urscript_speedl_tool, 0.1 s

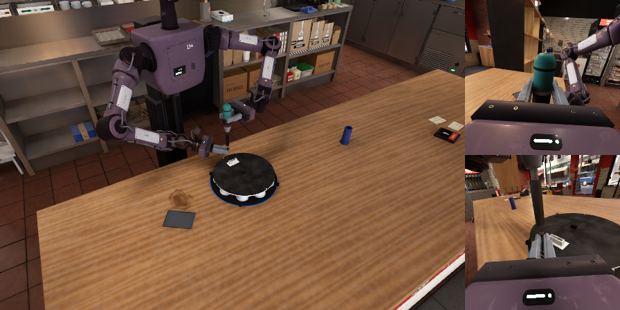R -27 842 1044, 98 16 -13, -13 1 -99, 5. L -27 658 1038, -75 -5 -65, -65 0 76, 36. Base. Camera 928, 0 64 77, 100 0 0

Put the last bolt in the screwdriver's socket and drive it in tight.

speedl(in_tool([0.020, 0.002, 0.000, 0.00, 0.00, 0.00]), a=5) # right
rq_move(255) # right
speedl(in_tool([0.000, 0.000, 0.000, 0.00, 0.00, 0.00]), a=5) # left
rq_move(253) # left
set_base([0.000, 0.000, 0.00])
